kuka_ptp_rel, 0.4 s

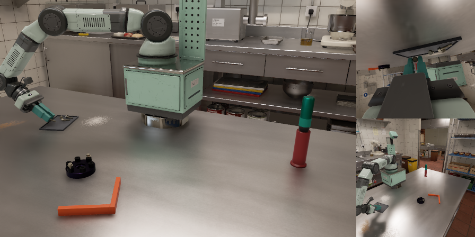R joints 59 81 -6 60 19 91 8, 253 -383 37, -15 78 -60, -98 -19 0, 13. Camera 1084 568 480, -84 -40 -36, -42 91 0

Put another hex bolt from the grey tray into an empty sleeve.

PTP_REL {A1 -6.14, A2 -17.70, A3 0.03, A4 27.23, A5 4.98, A6 -24.21, A7 2.49}
GRIP(0.4)
